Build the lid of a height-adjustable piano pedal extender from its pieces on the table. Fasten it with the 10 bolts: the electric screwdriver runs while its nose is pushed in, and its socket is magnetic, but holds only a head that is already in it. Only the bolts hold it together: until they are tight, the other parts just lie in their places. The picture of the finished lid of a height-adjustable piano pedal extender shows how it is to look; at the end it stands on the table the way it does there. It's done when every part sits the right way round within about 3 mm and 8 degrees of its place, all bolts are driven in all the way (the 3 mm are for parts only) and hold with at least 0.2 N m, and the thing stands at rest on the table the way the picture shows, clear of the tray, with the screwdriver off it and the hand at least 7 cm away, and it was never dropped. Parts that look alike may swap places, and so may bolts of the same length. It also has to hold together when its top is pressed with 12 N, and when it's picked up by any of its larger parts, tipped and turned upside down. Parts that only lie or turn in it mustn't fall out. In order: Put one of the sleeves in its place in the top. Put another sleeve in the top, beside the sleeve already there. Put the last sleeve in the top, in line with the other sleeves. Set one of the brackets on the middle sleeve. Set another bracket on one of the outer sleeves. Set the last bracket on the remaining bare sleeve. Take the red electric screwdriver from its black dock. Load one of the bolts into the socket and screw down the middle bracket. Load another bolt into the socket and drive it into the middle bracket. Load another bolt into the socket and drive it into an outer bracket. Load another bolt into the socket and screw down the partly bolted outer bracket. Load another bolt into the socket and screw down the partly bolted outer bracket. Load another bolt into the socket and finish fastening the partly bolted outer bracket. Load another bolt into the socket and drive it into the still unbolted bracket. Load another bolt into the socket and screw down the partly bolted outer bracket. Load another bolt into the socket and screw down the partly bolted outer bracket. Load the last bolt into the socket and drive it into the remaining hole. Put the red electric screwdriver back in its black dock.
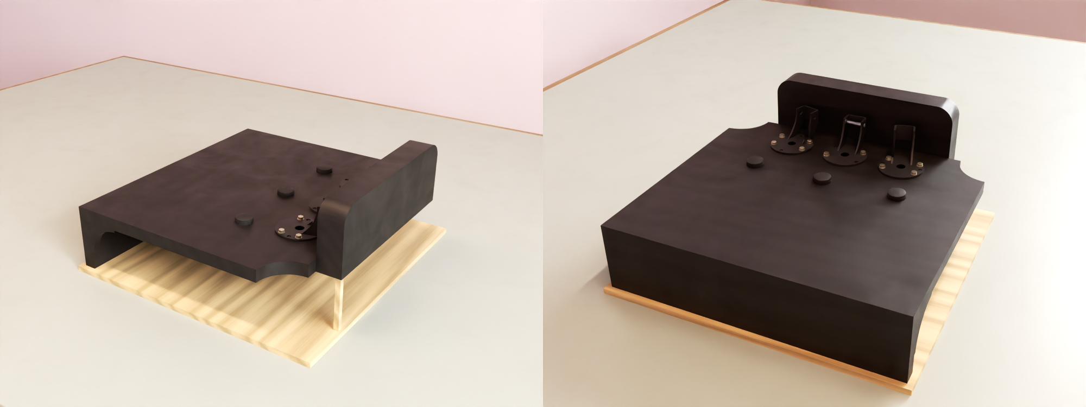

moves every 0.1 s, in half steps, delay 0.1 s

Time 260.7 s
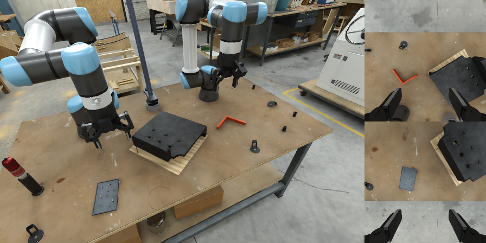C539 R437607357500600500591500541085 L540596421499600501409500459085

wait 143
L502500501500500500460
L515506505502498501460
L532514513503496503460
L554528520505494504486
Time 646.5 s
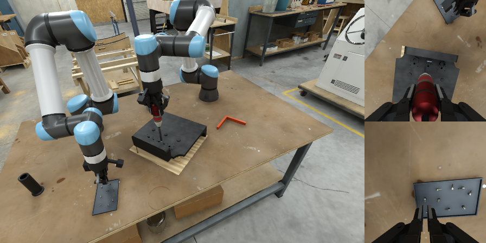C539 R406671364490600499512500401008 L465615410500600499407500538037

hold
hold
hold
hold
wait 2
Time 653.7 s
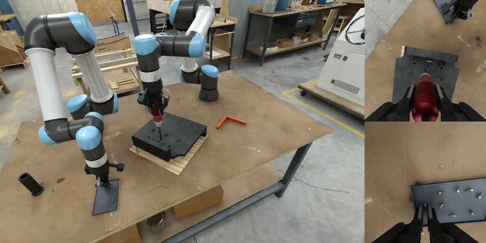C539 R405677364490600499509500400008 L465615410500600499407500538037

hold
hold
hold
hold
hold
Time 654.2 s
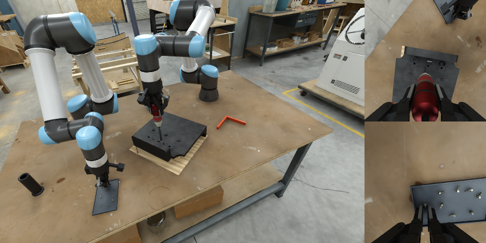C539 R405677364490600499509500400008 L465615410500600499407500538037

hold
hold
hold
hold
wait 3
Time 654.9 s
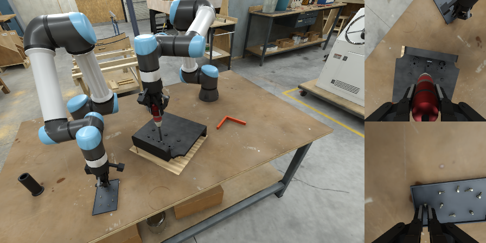C539 R405677364490600499509500400008 L465615410500600499407500538037

hold
hold
hold
R500500500499500497500
R500498500500500494500 L502500501
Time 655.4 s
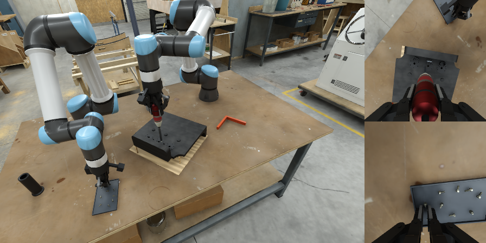C539 R405677364491600499509500400008 L465615410500600499407500538037

R500498500501500492500 L504498501
L506498502
L506498500
L504496499
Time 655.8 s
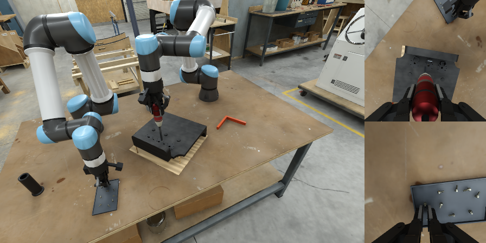C539 R405676364495600499509500400008 L466615411499600499407500538037

L504496501
L502498501
L500500500
L500502500
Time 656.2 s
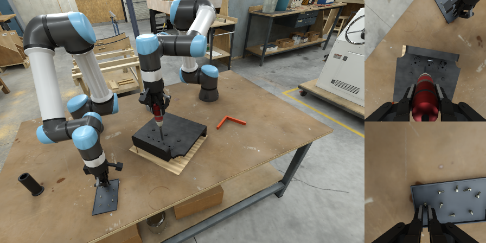C539 R405676364495600499509500400008 L467615411500600499407500538037

L500504500
L500504500
hold
hold
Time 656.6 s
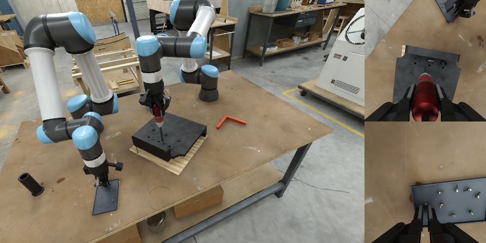C539 R405676364495600499509500400008 L467616411500600499407500538037

hold
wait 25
R500502500501500498500
hold
hold
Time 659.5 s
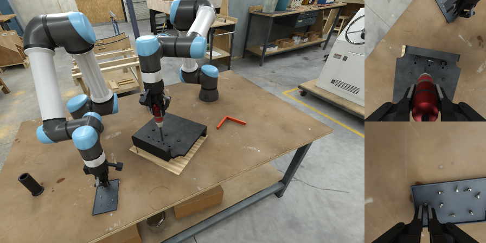C539 R405677364495600500509500400008 L467616411500600499407500538037

hold
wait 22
R500500500500500500492
L500500500
L500502500
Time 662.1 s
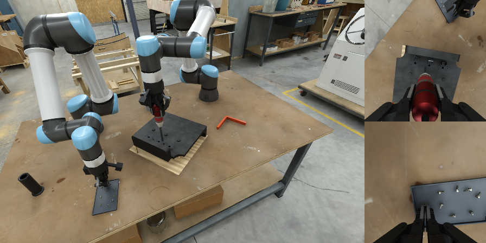C539 R405677364496600500509500400002 L467616411500600499407500538037

L501504498
L502506501
L502510501
R500500500500500500506 L499510502
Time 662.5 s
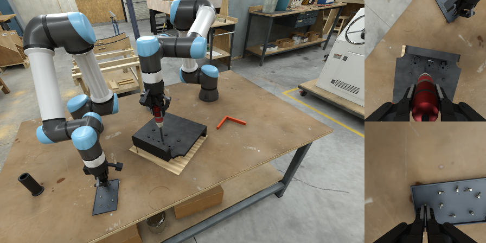C539 R405677364496600500509500400002 L467617411499600499407500538037

L500510500
L502508501
L501508503
R500498500
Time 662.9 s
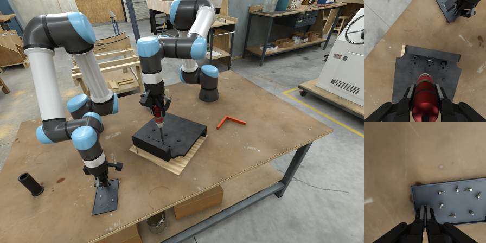C539 R405677364496600500509500400002 L467617411499600499407500538037

R500488500 L499508502
R502476501 L499508502
R502474501 L497508501
R500478500 L498508499
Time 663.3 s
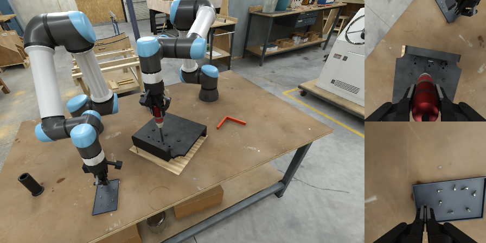C539 R405673364496600499509500400002 L466617411500600498407500538037

R500488500
L501508498
L503508499
L504508499
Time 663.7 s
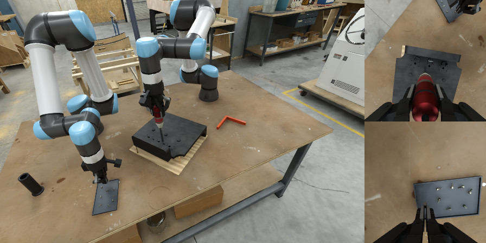C539 R405671365496600500509500400002 L467617410500600499407500538037

hold
L502508501
hold
hold
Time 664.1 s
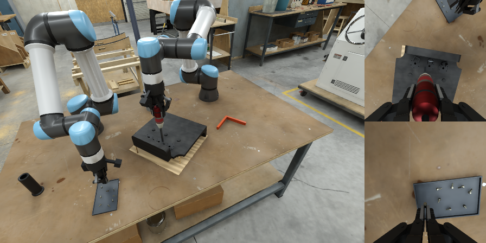C539 R405671364496600500509500400002 L467617411499600499407499538037

hold
hold
hold
hold
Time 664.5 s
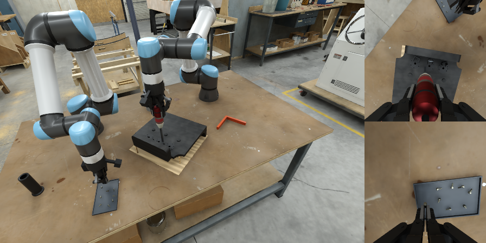C539 R405671364496600500509500400002 L467617411499600499407499538037

hold
hold
hold
hold
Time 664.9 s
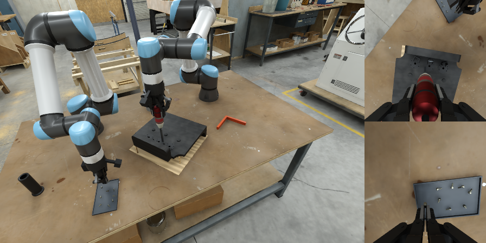C539 R405671364496600500509500400002 L467617411499600499407499538037

hold
hold
hold
hold
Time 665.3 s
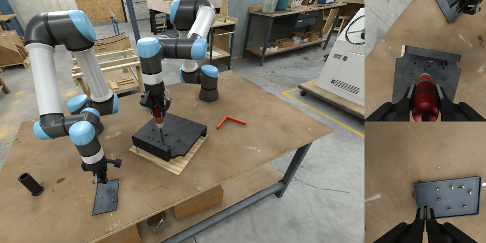C539 R405671364496600500509500400002 L467617411499600499407499538037

hold
hold
hold
hold
